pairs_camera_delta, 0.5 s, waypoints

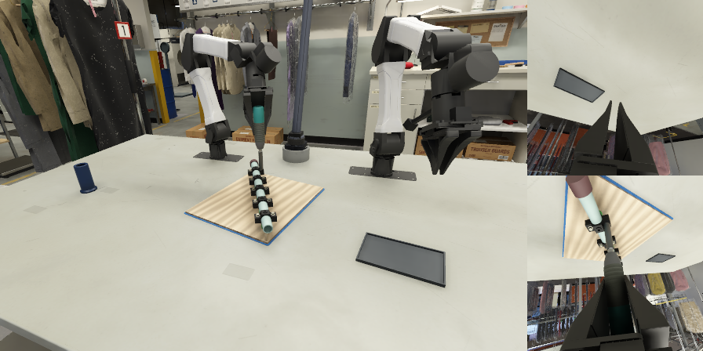R -12 -129 825, 8 93 -36, 100 -7 5, 31. L 377 -13 612, 2 100 -2, 100 -2 -7, 12. Camera 381, -4 -91 -41

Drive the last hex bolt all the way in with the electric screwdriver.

R: position x=+0 y=+1 z=+0 rotation rx=+0.0 ry=+0.1 rz=+0.0 grip=-10 | L: grip=+1
